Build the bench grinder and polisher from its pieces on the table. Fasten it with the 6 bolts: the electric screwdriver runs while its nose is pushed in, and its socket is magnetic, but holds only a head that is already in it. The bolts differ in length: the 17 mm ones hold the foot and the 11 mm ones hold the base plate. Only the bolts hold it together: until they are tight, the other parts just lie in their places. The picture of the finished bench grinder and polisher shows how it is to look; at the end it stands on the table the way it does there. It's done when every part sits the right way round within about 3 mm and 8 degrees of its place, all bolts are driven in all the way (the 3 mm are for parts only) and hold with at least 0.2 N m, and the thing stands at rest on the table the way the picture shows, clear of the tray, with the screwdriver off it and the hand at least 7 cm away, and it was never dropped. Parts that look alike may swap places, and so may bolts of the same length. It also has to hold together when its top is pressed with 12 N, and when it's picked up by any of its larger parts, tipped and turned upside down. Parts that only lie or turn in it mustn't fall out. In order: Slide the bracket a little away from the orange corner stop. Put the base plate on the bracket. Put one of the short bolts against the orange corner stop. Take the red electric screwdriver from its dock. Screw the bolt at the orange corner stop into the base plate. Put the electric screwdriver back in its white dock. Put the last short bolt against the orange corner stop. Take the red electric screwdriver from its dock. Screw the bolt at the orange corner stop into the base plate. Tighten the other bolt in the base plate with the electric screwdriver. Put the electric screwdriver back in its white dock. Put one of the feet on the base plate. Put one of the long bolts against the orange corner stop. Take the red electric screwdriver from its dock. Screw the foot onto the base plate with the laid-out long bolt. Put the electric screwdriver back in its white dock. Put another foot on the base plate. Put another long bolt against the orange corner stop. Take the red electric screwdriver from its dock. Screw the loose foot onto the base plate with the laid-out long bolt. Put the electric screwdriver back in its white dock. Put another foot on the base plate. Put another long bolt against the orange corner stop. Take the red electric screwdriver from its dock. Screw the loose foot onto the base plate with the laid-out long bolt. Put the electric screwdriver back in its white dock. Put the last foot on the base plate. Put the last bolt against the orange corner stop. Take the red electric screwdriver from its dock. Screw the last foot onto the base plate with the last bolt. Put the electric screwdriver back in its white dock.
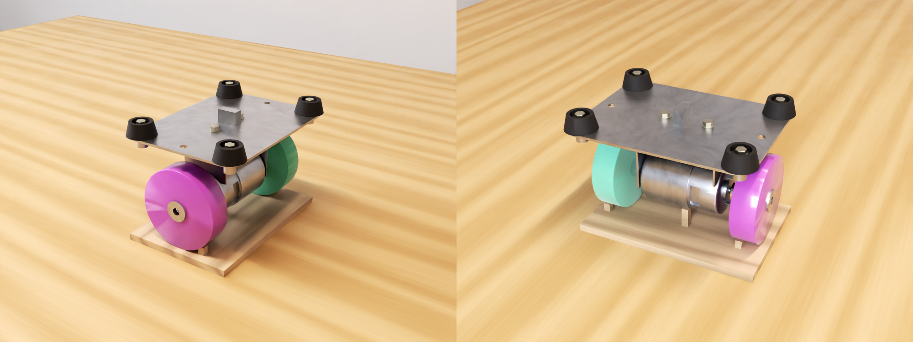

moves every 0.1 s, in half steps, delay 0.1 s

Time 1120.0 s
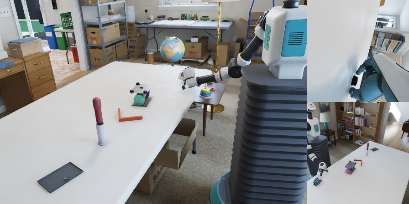C525 R555668694550557565421500561020t514523624i515572625m506544573r490539564l479539559e620620614

Rr500501502l500500501
Rl500500501
Rt502499500
R502490498498500502500
R504480501493502505500
R505468503487502512500
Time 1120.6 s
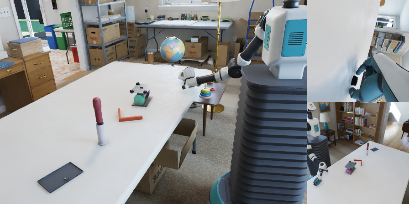C525 R556667694550558564421500562021t516522624i515572625m506543574r490540566l479539560e621620615

R505460505478500518500t499501500
R505462503471500523500
R505468503466500528500
R507474504461500531500
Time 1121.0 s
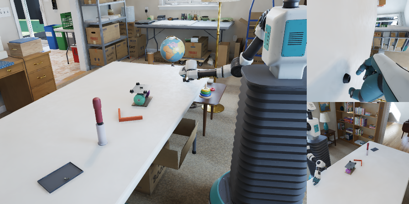C525 R556661695541575552422500562020t515522624i515572625m506543574r490540566l479539560e628619622

R505476503459500530500
R505478503459500530500
R505478503459500532500
R505480503461500531500
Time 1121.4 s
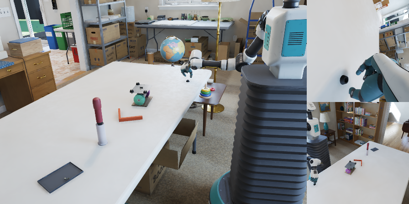C525 R556658695522594528421500562020t515522624i515572625m506543574r490540566l479539560e640613635

R504482503463500529500
R504484501469500524500
R504486501476500518500
R502490498485500511500
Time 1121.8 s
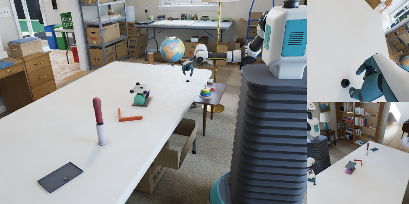C525 R556655695503600504421500562020t515522624i515572625m506543574r490540566l479539560e648604645

hold
hold
hold
hold
hold
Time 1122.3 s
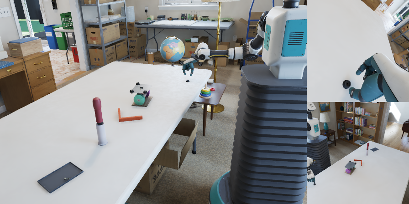C525 R556655695500600500421500562020t515522624i515572625m506543574r490540566l479539560e650603646

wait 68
Rt500498500i500502500m500500501
Rt500491502i501511502m499501513
Rt500479502i503522502m499512534
Rt500472499i507527499m498542546
Rt500476497i505519497m501555534
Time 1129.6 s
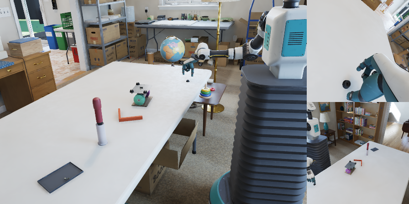C525 R556655695500600500421500562060t515502626i519595627m505558612r490540566l479539560e650603646

Ri505511497m501547514
Rm502525501
hold
hold
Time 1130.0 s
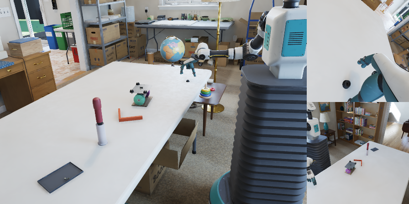C525 R556655695500600500421500562096t515489623i524606624m506605625r490540566l479539560e650603646

Rm500501500
Rt500514501i500487501m500489500
Rt500517501i500485501m500487500
Rt500515501i500487500m500488500
